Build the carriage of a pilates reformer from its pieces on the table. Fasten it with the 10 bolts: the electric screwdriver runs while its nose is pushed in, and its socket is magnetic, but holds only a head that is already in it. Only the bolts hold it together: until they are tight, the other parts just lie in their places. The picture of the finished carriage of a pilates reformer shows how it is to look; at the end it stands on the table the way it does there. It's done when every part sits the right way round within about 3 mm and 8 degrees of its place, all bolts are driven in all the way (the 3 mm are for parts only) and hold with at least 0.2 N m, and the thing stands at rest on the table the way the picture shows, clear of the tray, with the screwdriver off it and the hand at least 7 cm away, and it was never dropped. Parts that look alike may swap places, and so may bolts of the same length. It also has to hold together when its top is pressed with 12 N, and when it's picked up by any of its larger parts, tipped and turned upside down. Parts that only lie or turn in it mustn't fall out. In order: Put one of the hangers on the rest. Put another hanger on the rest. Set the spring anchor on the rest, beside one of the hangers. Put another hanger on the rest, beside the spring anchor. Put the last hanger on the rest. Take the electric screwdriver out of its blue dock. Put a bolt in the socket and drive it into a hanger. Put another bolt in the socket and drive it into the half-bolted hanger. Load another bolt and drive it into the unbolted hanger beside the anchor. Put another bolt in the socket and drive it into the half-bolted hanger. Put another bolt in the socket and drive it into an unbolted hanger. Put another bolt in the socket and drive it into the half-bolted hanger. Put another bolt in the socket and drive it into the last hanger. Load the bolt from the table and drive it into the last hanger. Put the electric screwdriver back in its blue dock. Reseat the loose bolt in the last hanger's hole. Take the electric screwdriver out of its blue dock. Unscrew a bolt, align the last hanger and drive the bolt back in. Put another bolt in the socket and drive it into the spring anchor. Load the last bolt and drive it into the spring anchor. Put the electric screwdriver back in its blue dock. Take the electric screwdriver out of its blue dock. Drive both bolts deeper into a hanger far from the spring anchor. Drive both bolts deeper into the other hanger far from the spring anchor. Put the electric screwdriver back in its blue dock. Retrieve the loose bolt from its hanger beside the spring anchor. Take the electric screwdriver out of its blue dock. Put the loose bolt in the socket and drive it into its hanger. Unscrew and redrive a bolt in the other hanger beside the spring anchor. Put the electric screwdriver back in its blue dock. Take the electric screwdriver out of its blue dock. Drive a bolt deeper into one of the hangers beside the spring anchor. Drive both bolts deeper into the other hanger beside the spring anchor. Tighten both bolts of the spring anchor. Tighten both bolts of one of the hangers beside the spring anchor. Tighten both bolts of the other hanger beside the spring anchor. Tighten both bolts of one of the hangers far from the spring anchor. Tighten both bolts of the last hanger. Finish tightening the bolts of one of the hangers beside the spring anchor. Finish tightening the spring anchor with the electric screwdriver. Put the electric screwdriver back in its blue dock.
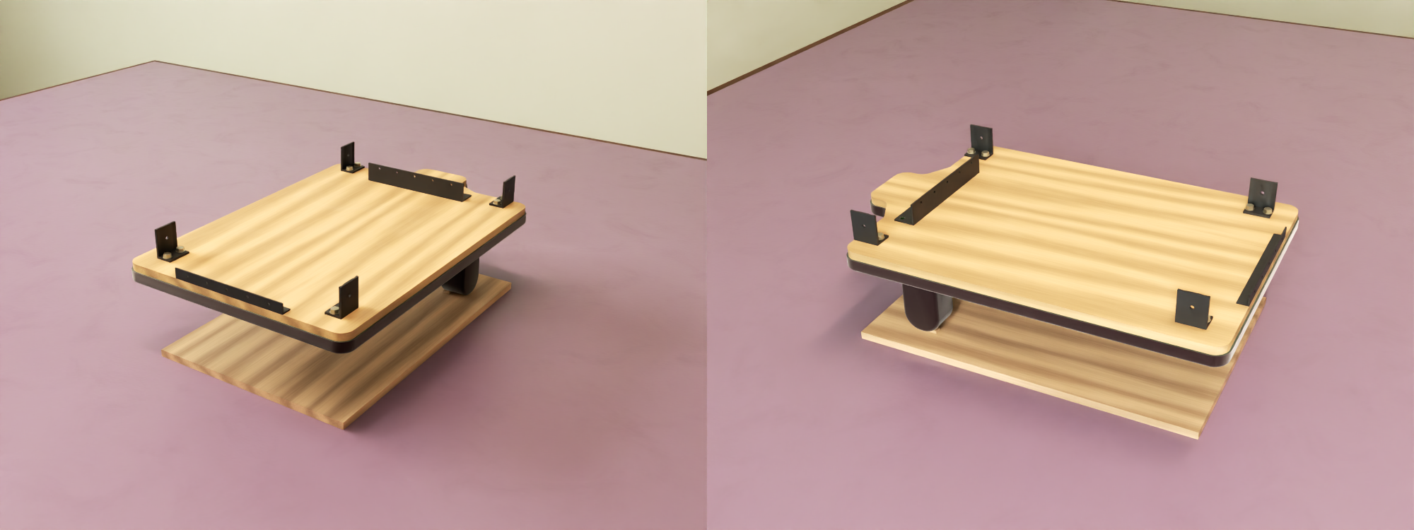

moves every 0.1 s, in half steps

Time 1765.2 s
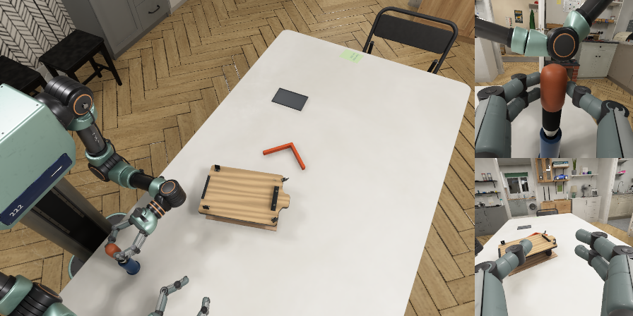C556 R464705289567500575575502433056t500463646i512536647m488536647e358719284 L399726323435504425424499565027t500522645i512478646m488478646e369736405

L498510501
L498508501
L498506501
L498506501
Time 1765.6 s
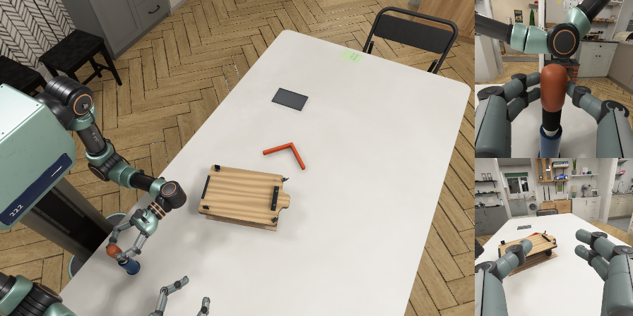C556 R464705289567500575575502433056t500463646i512536647m488536647e358719284 L399728323435504425424499565027t500522645i512478646m488478646e369736406

L500506503
L500504503
L498502501
L498502501
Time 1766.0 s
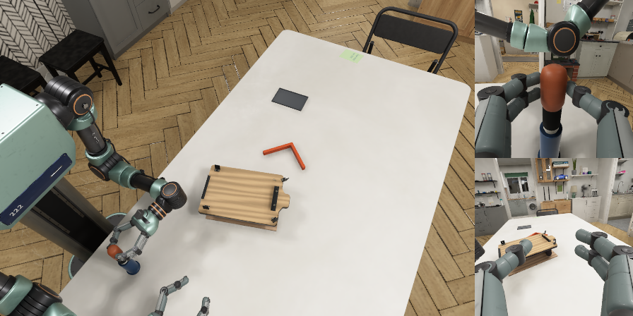C556 R464705289567500575575502433056t500463646i512536647m488536647e358719284 L399729323435504425424499565027t500522645i512478646m488478646e369736406

L498498501
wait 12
Lt500475489i500519494m500521492
Lt500491497i500507498m500508498
Lt500501500i500499500m500499500
Lt500502500i500498500m500498500
Lt500503500i500497500m500497500
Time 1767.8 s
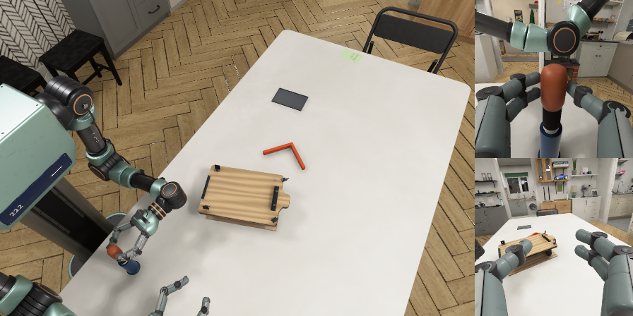C556 R464705289567500575575502433056t500463646i512536647m488536647e358719284 L399729323435504424424499565033t500525645i512475646m488475647e369736406

Lt500503500i500496500m500496500
Lt500513500i500488500m500489500
Lt500514500i500488500m500487500
Li500490500
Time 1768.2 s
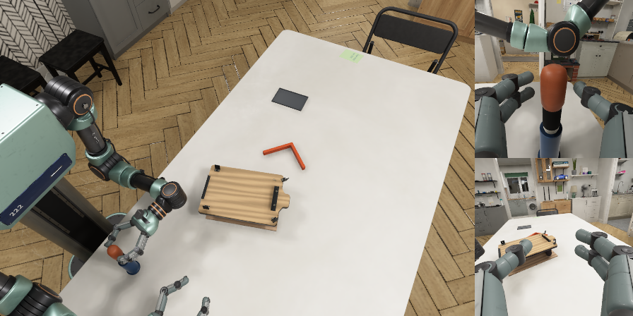C556 R464705289567500575575502433056t500463646i512536647m488536647e358719284 L399729323435504424424499565055t500537645i512465646m488465647e369736406

hold
hold
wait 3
L500498503
L503496508
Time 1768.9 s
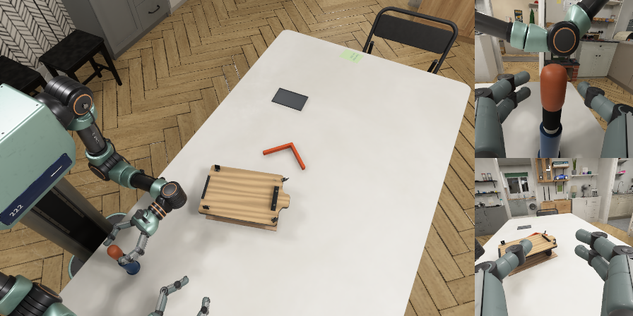C556 R464705289567500575575502433056t500463646i512536647m488536647e358719284 L400729324435504425424499565061t500540645i512462646m488461647e369736406

L510494513
L522490523
L533490531502500499500
L543498528506498495500
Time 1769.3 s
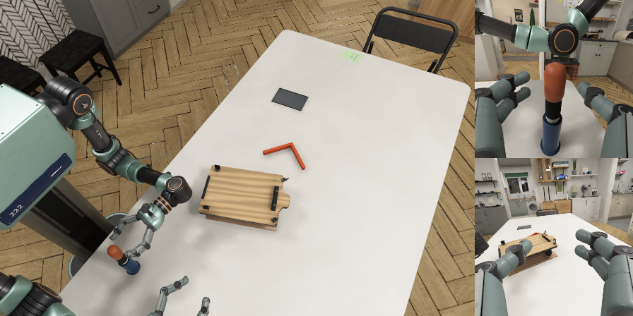C556 R464705289567500575575502433056t500463646i512536647m488536647e358719284 L405727328435506425424499565061t500540645i512461646m488461647e374737411

L551508515512496489500
L557524493519492481500
L563540474525490477500
L570548463530490473500
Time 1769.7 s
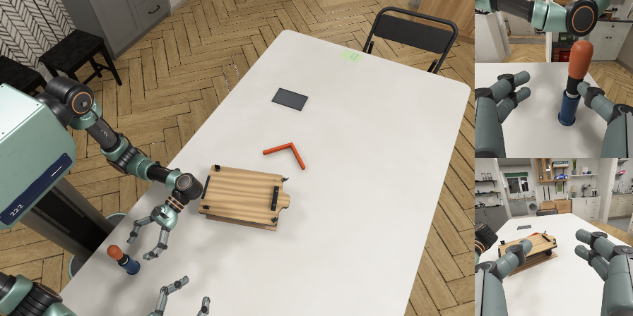C556 R464705289567500575575502433056t500463646i512536647m488536647e358719284 L418734326441525423421500561061t500540645i512461646m488461647e384736412

L575546460533488471500
L579542462537486470500
L582536467537486470500
L587528473539486469500
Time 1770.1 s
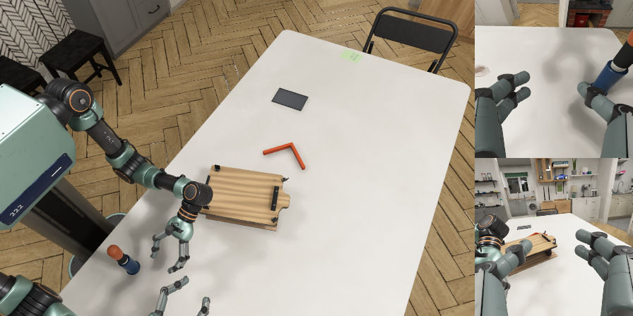C556 R464705289567500575575502433056t500463646i512536647m488536647e357719284 L435744318455554429416502555061t500540645i512461646m488461647e393733400

L592522477541486467500
L593512481542484466500
L595502484542484466500
L597490490544482465500
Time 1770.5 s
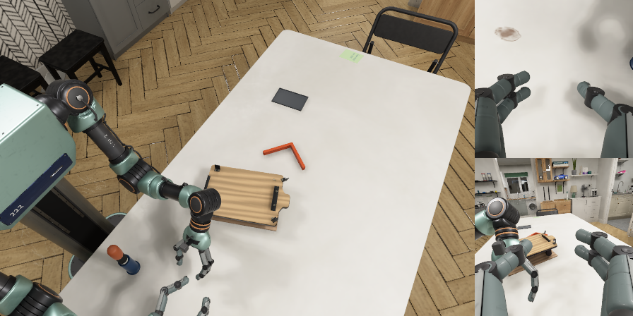C556 R464705289567500575575502433056t500463646i512536647m488536647e357719284 L455747315477581445412507547061t500540645i512461646m488461647e403727387

L596478496544482465500
L591464502544482465500
L586454506544482465500
L573450508540484470500
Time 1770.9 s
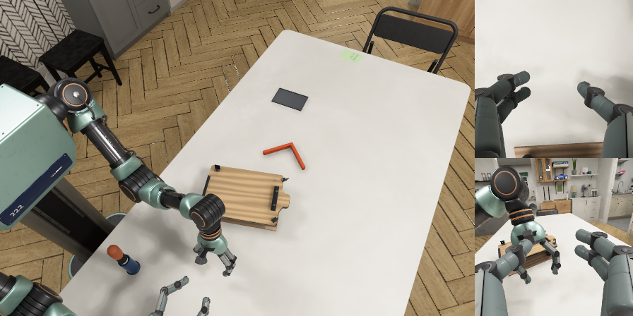C556 R464705289567500575575502433056t500463646i512536647m488536647e357719284 L475740316503596471409515539061t500540645i512461646m488461647e410716374

L558452512531486475500
L541462512523488481500
L523474511515492487500
L509486506
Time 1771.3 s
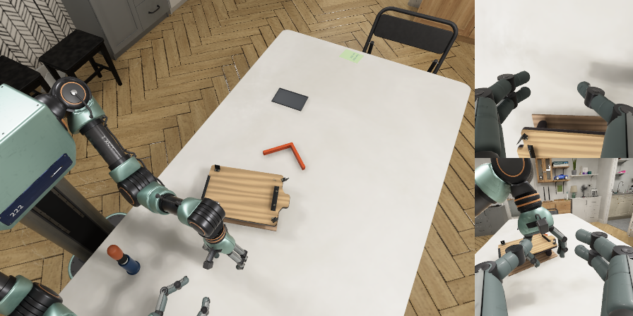C556 R464705289567500575575502433056t500463646i512536647m488536647e357719284 L483733318516598487409520535061t500540645i512461646m488461647e414709367

hold
hold
hold
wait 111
R498492501
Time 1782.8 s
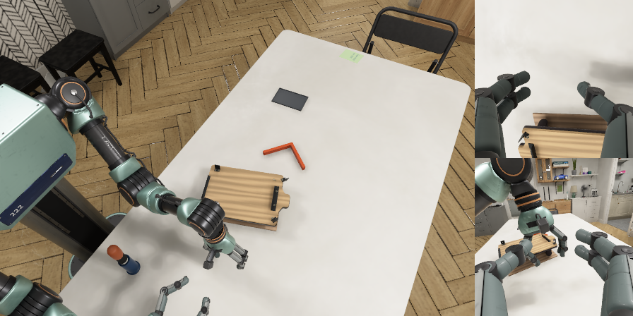C556 R464705289567500575575502433056t500463646i512536647m488536647e357719284 L483733318517598487409520535061t500540645i512461646m488461647e414709367

R498480501
R500462500
R503444498
R505426496
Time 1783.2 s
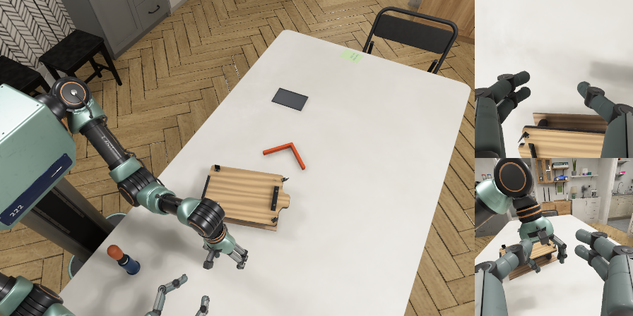C556 R465697288567500575575502433056t500463646i512536647m488536647e359717283 L483733318517598487409520535061t500540645i512461646m488461647e414709367

R505410496
R502402499
R500400500
R498398504
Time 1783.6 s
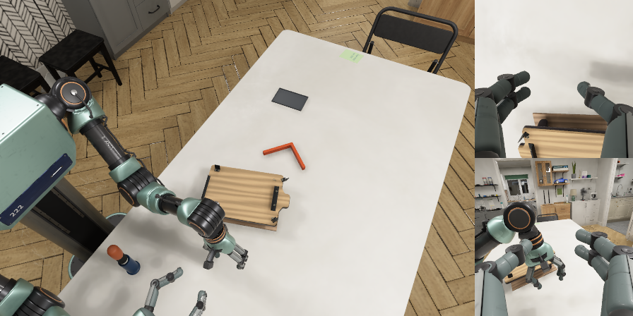C556 R466677288567500575575502433056t500463646i512536647m488536647e364712280 L483733318517598487409520535061t500540645i512461646m488461647e414709367

R496400508
R493404510
R490416507
R491434504
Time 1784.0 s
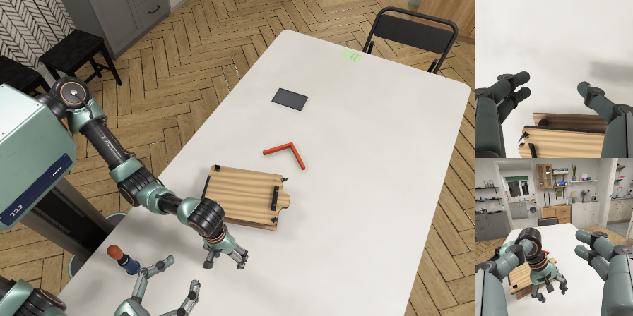C556 R465659289567500575575502433056t500463646i512536647m488536647e369705278 L483733318517598487409520535061t500540645i512461646m488461647e414709367

R494456502
R497476502
hold
R497496502
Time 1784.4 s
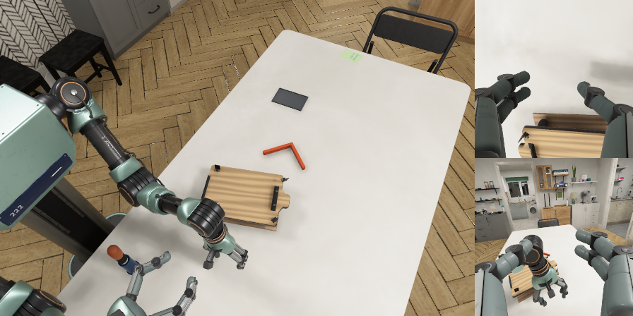C556 R464655289567500575575502433056t500463646i512536647m488536647e371702277 L483733318517598487409520535061t500540645i512461646m488461647e414709367

hold
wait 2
R498492501 L498490501
R498478501e502476499 L498476501e504476499
R498462501e500460500 L498462501e503458500
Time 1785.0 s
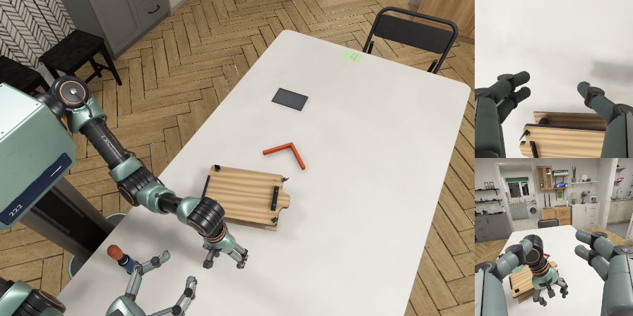C556 R465652289567500575575502433056t500463646i512536647m488536647e371701277 L483730318517598487409520535061t500540645i512461646m488461647e414708367

R497454502e500452500 L497456502e503450500
R495464504 L495466504
R497480502 L498480501e504478499
hold
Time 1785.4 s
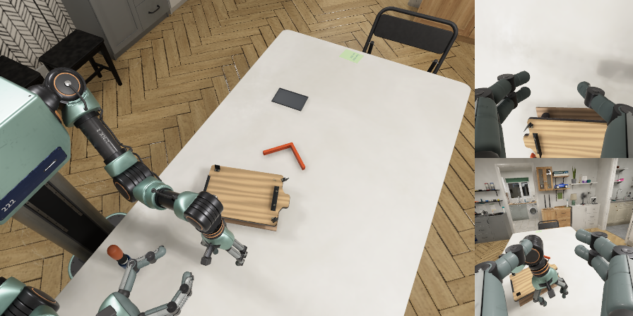C556 R464646289567500575575502433056t500463646i512536647m488536647e371694277 L483725318517598487409520535061t500540645i512461646m488461647e414701367

hold
hold
hold
hold
B500501500
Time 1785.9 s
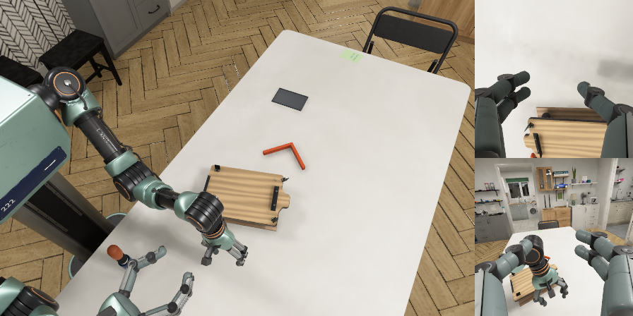C556 R464646289567500575575502433056t500463646i512536647m488536647e371694277 L483725318517598487409520535061t500540645i512461646m488461647e414701367

B500506500
B500516500
L499498506500500500500 B501527500
B501538500
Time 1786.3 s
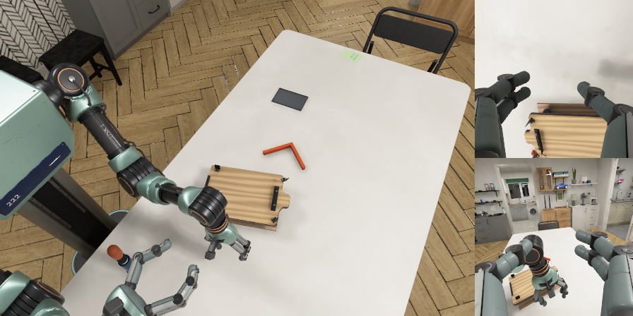C556 R467646294567500575575502433056t500463646i512536647m488536647e373694282 L486724323517598487409520535061t500540645i512461646m488461647e416701372

B501548500
B501555500
B502561501
B502567501
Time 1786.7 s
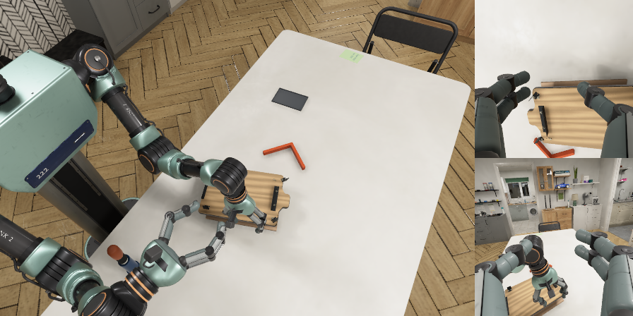C556 R480646315567500575575502433056t500463646i512536647m488536647e385694300 L499725344517598487409520535061t500540645i512461646m488461647e428701391

B501569500
B501573500
B501573500
B502571501
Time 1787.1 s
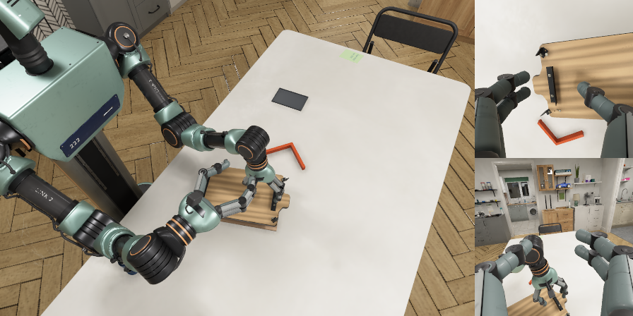C556 R496646341567500575575502433056t500463646i512536647m488536647e400694325 L514725370517598487409520535061t500540645i512461646m488461647e443701415

B501567501
B501560501
B501552500
B501544500
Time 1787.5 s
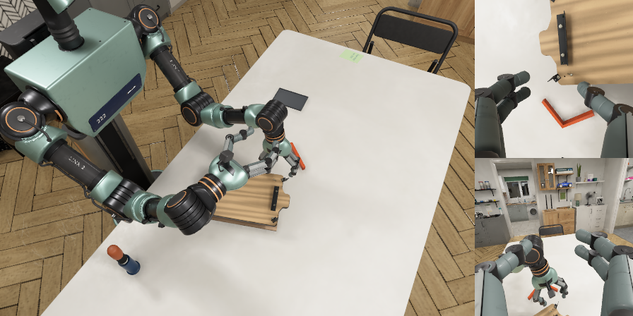C556 R509646362566501575575502434056t500463646i512536647m488536647e413694347 L527725391516598487409520535061t500540645i512461646m488461647e456701437

R494498495 B501535500
B501524500
B501514500
hold
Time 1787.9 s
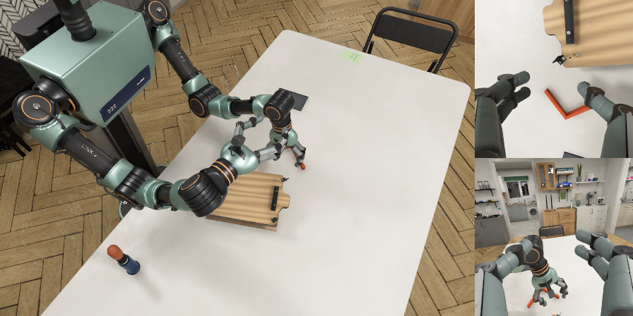C556 R514646370566501575575502434056t500463646i512536647m488536647e419694356 L532725399516598487408520535061t500540645i512461646m488461647e462701446

hold
hold
hold
hold
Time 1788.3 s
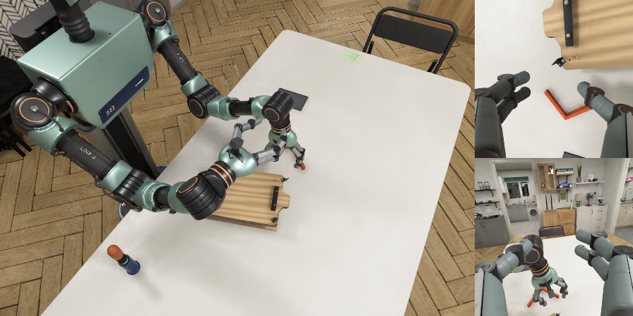C556 R513646368566500575575502434056t500463646i512536647m488536647e419694356 L531725397517598487409520535061t500540645i512461646m488461647e462701446

hold
hold
hold
hold
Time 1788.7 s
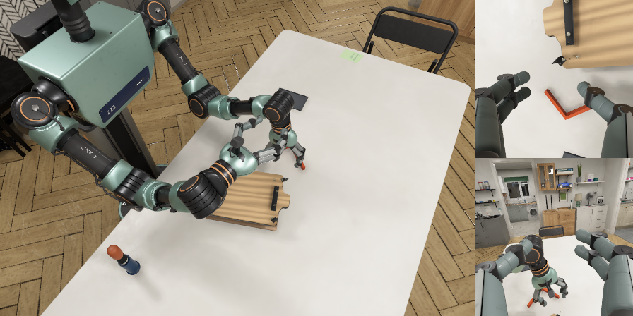C556 R513646369566500575575502434056t500463646i512536647m488536647e419694356 L531725398517598487409520535061t500540645i512461646m488461647e462701447

hold
hold
L498498501500504500500t500493500i500507500m500507500
L500500500502514499500t500488500i500512500m500512500
L502502496506532498500t500488500i500512500m500512500
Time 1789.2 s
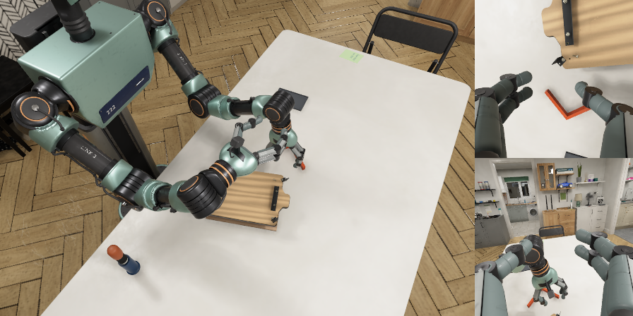C556 R513646369566500575575502434056t500463646i512536647m488536647e419694356 L531725398516598487410520539051t500534645i512467646m488466647e462701447

L504506492512554496500t500488500i500512500m500512500
L505508486515576497500t500498500i500502500m500502500
L505512484518596497500t500488497i500509498m500510498
L504512485519604496500t500476490i500518494m500519494
